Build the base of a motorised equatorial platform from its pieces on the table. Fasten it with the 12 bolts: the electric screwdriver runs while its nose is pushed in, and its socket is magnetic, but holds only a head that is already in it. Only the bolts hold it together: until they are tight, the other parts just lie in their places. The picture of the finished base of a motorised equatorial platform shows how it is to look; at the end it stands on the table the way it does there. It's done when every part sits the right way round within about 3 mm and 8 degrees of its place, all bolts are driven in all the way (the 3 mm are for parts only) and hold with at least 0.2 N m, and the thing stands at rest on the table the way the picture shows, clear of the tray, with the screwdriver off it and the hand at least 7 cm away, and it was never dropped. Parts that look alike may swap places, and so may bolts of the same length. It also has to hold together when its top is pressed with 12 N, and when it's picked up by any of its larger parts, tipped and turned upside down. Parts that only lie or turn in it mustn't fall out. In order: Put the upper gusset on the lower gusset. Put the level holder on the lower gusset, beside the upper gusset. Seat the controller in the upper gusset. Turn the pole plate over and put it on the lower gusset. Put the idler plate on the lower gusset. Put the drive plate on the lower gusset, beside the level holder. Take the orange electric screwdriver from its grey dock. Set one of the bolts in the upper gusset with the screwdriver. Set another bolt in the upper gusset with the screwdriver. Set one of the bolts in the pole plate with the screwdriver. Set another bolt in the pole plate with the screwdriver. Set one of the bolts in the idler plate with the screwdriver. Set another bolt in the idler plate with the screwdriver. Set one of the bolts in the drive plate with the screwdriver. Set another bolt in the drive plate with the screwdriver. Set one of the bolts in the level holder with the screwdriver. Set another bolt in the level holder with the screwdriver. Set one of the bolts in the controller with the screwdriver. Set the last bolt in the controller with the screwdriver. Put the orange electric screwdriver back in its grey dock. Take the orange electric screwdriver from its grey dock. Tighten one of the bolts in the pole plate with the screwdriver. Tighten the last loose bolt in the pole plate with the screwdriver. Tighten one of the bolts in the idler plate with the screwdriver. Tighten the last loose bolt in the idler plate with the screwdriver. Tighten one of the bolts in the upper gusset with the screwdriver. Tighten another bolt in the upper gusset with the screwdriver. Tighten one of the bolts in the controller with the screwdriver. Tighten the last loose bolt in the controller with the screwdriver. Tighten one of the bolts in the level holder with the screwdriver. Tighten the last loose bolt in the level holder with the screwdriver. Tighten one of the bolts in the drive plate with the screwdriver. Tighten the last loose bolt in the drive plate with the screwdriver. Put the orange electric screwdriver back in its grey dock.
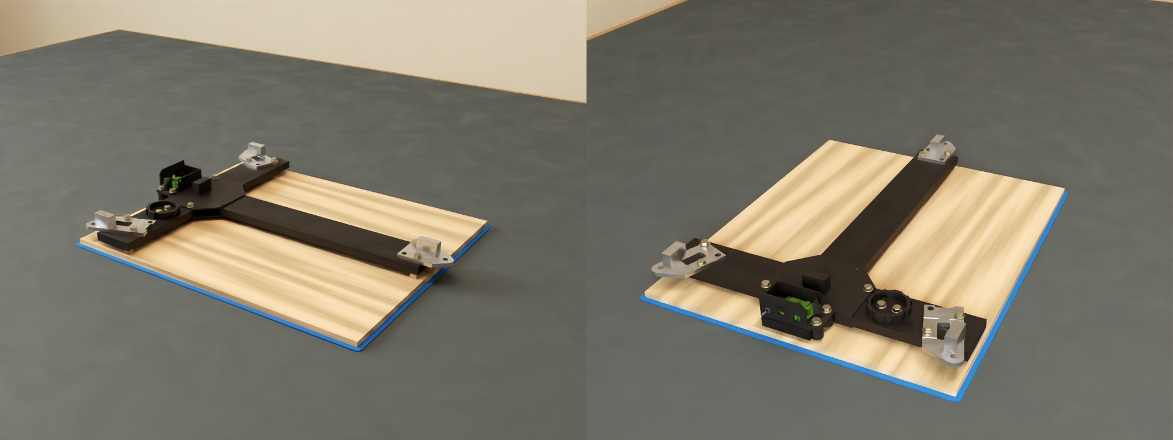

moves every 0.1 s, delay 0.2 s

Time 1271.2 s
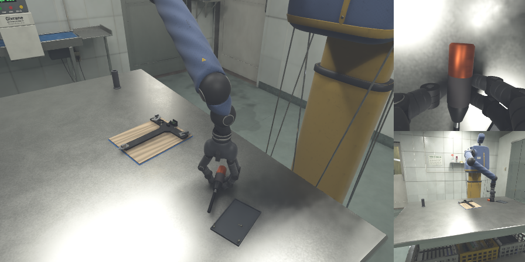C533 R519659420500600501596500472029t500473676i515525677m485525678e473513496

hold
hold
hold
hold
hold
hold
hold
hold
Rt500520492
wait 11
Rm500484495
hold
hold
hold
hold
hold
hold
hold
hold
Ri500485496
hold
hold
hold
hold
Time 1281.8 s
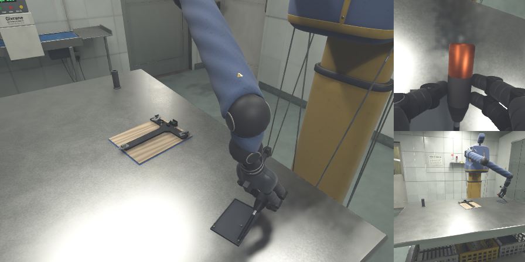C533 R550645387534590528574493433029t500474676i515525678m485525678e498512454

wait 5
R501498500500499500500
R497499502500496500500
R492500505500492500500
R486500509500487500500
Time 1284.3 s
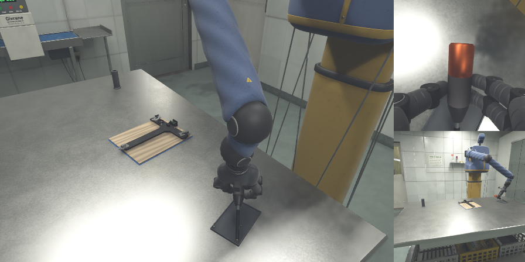C533 R532646395515590542598492484029t500474676i515525678m485525678e503502445

R495498499500495500500
R495498499500495500500
R496497500500495500500e507496493
R496498500500495501500
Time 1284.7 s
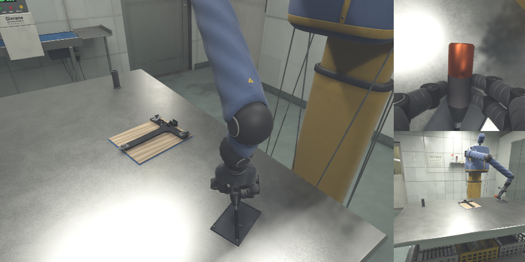C533 R529646395511590542599492491029t500474676i515525678m485525678e504501443

R495498499500495501500
R495498499500496500500
R495497499500495500500
R504497501500502501500
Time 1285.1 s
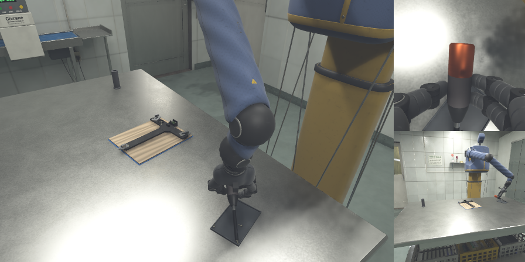C533 R527646395508590543600492499029t500474676i515525678m485525678e506499441

hold
R503498501500501500500
hold
hold
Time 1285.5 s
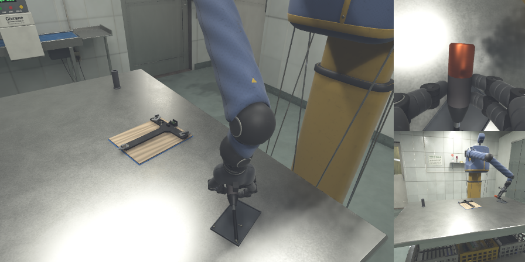C533 R527646395508590543600492497029t500473676i515525678m485525678e506499442

hold
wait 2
R500497500500499500500
R497497500500497500500
R496497499500495500500
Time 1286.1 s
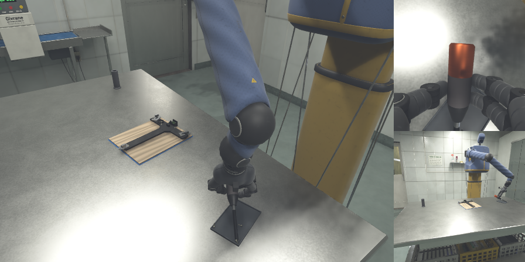C533 R527646395508590543600492498029t500473676i515525678m485525678e506499442

R496498499500495500500
R497498499500495501500
R498498499
R500498499
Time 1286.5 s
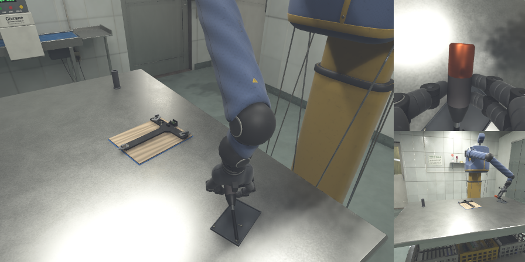C533 R525646395506590543600492504029t500473676i515525678m485525678e507498440

R502498500
hold
hold
hold
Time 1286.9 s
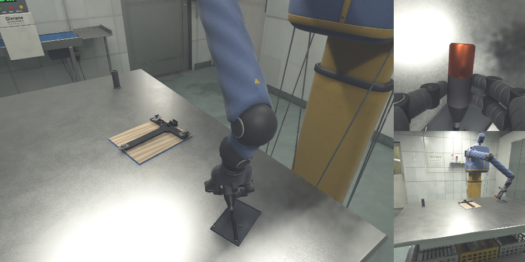C533 R525646394504590544600493506029t500473676i515525678m485525678e507497440

hold
hold
hold
hold
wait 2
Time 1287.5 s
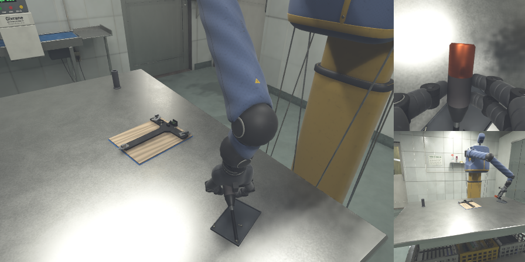C533 R525646394504590544600493506029t500473676i515525678m485525678e507497440

hold
hold
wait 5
R502498500
R504498501499503499500
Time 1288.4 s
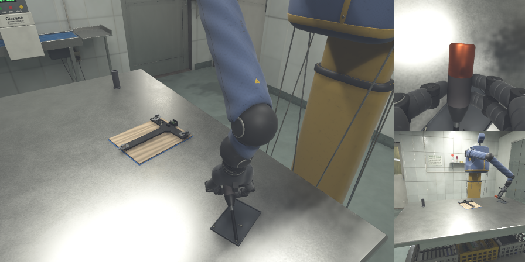C533 R525646394504590544600493506029t500473676i515525678m485525678e507497440

R507498501499505499500
R509498501500506499500
R511498500500507499500
R511498499500508500500
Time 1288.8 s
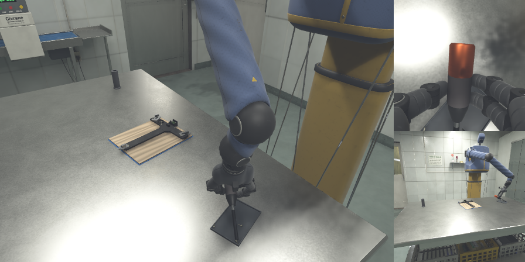C533 R527646395508590543600492500029t500473676i515525678m485525678e506498442

R510498499500508500500
R510498500500507500500
R510498499500507500500
R511497498500507500500
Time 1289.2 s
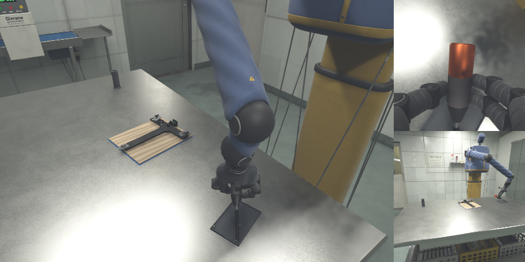C533 R531646395512590542599492489029t500473676i515525678m485525678e504500443

R511497498500507500500
R511498498500507499500
R510499498500508499500
R509499497500508500500
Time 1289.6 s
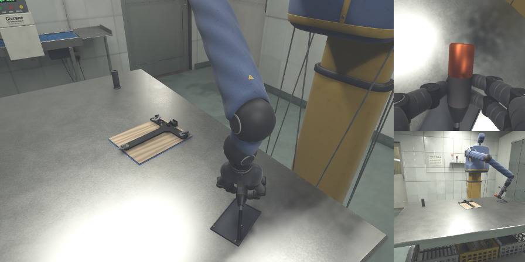C533 R536645394517590540597491477029t500473676i515525678m485525678e503503446

R508498497499507499500
R505498499498506495500
R501498501497505491500
R499499502496506487500
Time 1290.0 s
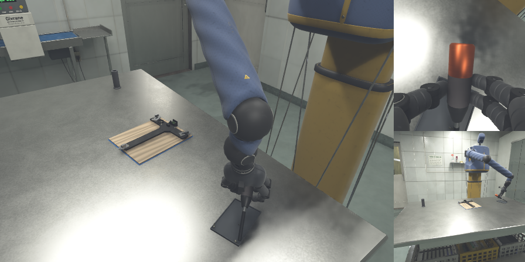C533 R539646392523590537594490468029t500473676i515525678m485525678e502504447

R499499502496507485500
R498499502496508485500
R498499501495508485500
R498500501495507484500
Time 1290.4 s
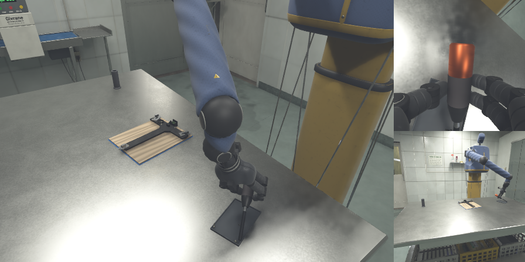C533 R539646393543585529587470460029t500473676i515525678m485525678e495509457

R499500501495507484500
R500500502495508485500
R500499501495508485500m500484495
R500500502495508484500
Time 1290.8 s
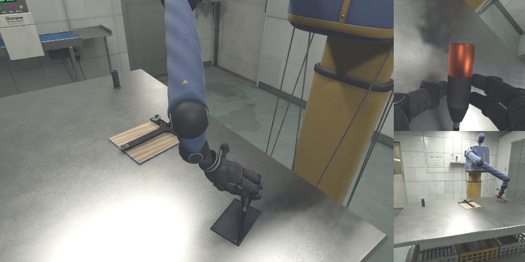C533 R538646393566573516571446454029t500473676i515525678m485525678e488518471

R499500502495508484500
R500500501495508485500
R500500501496507485500
R501500501496507485500
